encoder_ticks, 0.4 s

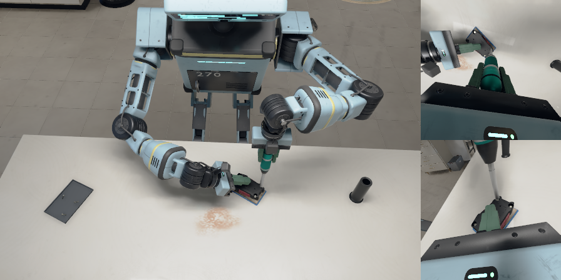R joints 83 17 -66 82 -73 56 -65, 481 100 61, -23 86 -45, 97 26 1, 0. L joints 120 37 -77 107 94 -102 71, 485 154 207, 1 0 -100, 0 100 0, 32. Torso joints 367. Base. Camera 1127 16 1073, -63 -4 -78, -6 100 0
2989,2239,1291,2981,1219,2689,1314,0,3418,2464,1169,3260,3114,885,2850,32,367,0,0,2048

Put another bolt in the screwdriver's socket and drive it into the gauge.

2990,2239,1286,2977,1212,2690,1316,0,3428,2465,1164,3258,3122,886,2849,0,366,0,0,2048
